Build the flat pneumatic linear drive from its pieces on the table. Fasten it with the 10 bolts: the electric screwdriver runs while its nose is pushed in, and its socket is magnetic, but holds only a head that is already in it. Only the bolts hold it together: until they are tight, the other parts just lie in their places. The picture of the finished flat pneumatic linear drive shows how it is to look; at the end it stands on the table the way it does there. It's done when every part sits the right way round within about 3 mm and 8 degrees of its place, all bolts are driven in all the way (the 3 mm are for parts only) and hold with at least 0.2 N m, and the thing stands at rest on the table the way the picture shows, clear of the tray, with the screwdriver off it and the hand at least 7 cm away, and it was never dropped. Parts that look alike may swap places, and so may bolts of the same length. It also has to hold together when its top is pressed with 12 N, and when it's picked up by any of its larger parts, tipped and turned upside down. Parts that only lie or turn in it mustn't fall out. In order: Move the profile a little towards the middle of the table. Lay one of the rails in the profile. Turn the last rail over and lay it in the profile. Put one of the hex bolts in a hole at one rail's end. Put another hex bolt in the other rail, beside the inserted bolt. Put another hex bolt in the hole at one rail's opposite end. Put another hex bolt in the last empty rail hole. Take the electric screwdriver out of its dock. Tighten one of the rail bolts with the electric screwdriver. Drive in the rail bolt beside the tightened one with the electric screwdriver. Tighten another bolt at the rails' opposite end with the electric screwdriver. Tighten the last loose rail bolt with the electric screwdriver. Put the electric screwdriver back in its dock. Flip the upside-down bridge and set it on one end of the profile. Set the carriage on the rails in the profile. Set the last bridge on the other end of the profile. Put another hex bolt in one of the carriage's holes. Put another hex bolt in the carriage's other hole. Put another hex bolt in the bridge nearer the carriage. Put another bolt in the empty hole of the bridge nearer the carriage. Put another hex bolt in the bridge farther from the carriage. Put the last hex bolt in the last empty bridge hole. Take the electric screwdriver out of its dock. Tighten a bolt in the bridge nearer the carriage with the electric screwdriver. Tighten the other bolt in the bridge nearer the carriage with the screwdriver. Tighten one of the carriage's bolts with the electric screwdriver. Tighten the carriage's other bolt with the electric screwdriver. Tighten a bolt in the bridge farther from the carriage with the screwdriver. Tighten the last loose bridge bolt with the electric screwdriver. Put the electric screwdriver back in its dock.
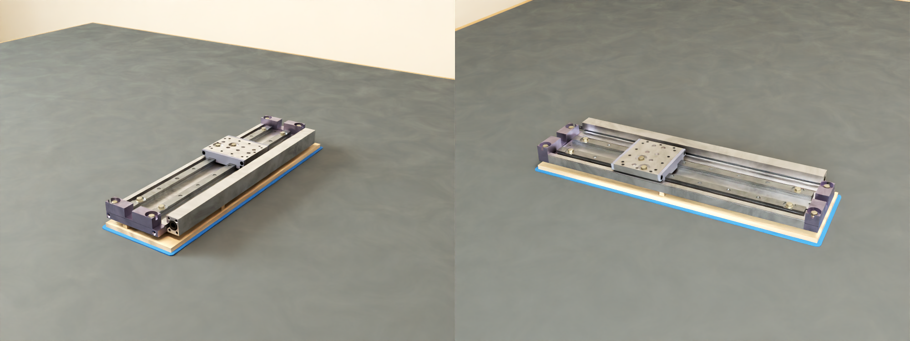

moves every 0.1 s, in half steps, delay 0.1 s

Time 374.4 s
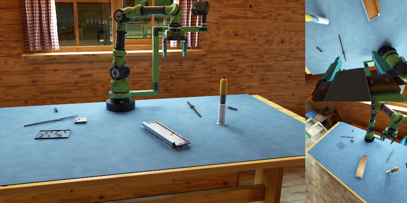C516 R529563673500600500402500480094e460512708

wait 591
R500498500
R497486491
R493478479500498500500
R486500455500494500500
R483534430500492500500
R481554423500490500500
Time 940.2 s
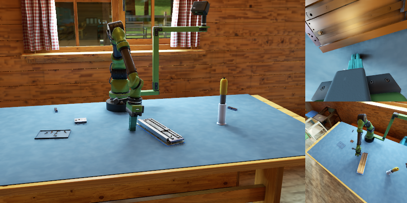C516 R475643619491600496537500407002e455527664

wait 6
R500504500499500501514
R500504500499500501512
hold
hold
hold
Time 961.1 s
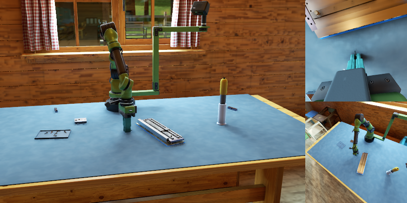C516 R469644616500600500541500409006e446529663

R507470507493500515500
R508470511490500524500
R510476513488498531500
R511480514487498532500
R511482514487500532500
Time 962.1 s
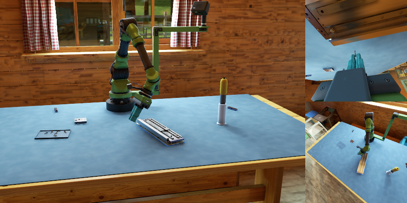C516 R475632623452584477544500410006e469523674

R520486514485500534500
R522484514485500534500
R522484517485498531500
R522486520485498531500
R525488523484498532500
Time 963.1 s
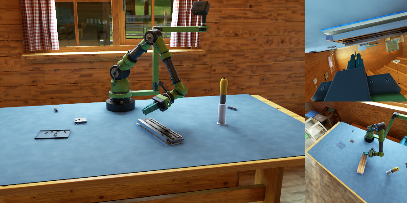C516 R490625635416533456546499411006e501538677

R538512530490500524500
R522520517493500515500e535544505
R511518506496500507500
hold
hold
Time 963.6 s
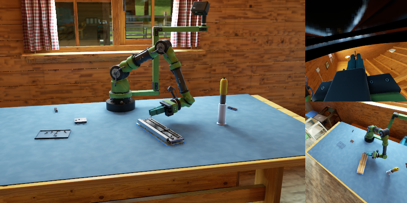C516 R497629641413515454547499412006e514551681

hold
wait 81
R501502501
R501506501500500503500
R501510501
R500512500500500503500
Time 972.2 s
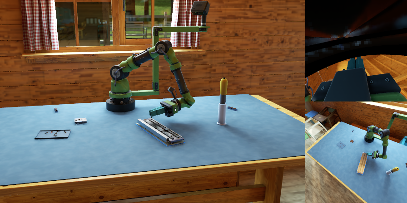C516 R497630641412515454547500412006e515552681

R499510499
R500508497
R501506499
R500504500
R500504500
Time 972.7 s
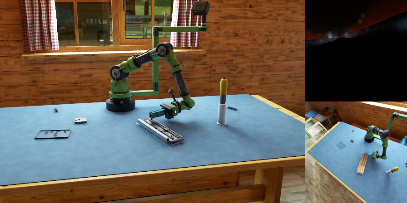C516 R497632641412514454547500411006e516554681

R500506500
R500508500
hold
hold
hold
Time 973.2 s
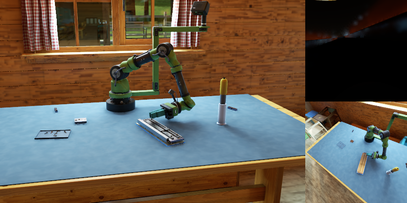C516 R497632641412513454546500411006e517555681

hold
hold
hold
hold
hold
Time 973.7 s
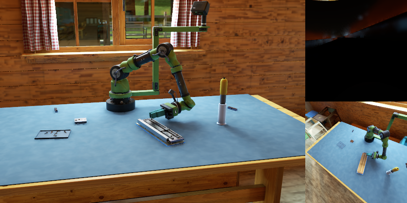C516 R497632641412513454546500411006e517555681

hold
R499506501
R499504501
hold
hold
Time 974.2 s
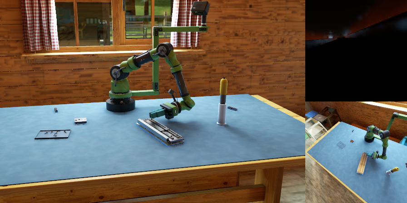C516 R497632641412513454547500412006e517555681

hold
R497504503
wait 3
R500504500
hold
hold
R501504499
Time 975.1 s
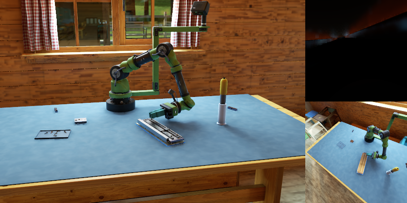C516 R497632641412513454546500411006e516555681

hold
R503504500
hold
R503504503
hold
R501504504
hold
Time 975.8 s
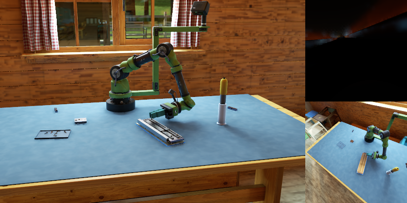C516 R497632641412513454546500411006e517555681

R499504504
hold
hold
R497502503
hold
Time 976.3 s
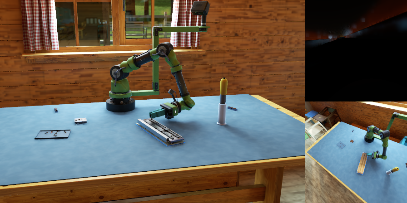C516 R497632642412513453547500412006e517555681

R496502501
hold
R496504499
R497504497
hold
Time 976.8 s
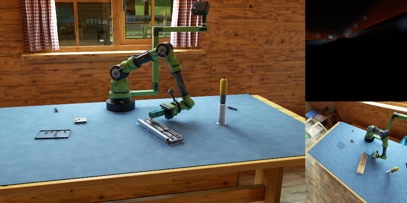C516 R497632642412513454547500412006e516554681

R503502500
R503502500
R501504501
R500504500
hold
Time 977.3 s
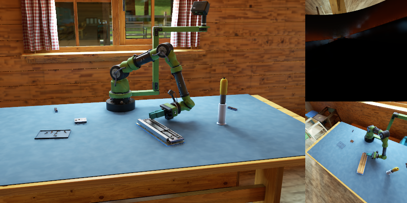C516 R497633641412514454547500411006e517555681

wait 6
R500500500500500500514
R500500500500500500508
hold
hold
hold
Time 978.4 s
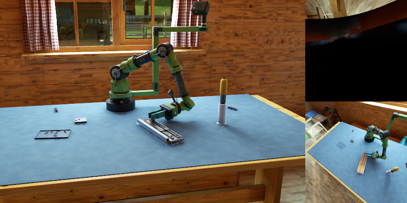C516 R497633641412514454547500412019e517555681

hold
hold
hold
hold
hold
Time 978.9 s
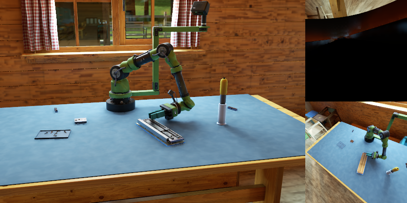C516 R497633641412514454547500412014e517555681

hold
hold
hold
hold
hold
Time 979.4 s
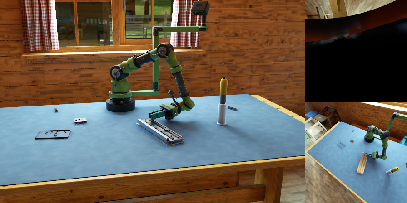C516 R497633641412514454547500412014e517555681

hold
hold
hold
hold
hold
